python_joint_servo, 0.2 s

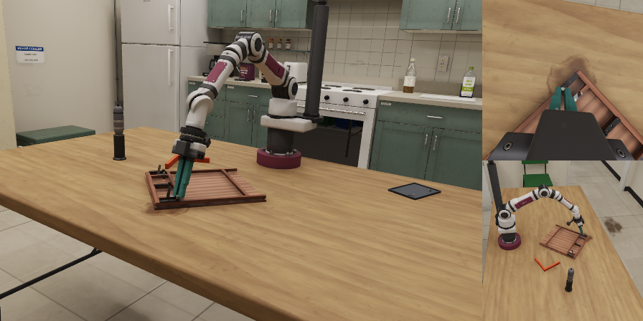R joints 0 56 75 -6 33 -13, 579 2 40, 34 1 -94, 5 -100 0, 6. Camera 1334 661 406, -82 -51 -26, -54 84 5
arm.servo_j([0.004, 0.980, 1.317, -0.107, 0.574, -0.228])
arm.gripper.move(0.006)

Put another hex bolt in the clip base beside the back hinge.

arm.servo_j([0.004, 0.983, 1.316, -0.106, 0.572, -0.228])
arm.gripper.move(0.021)
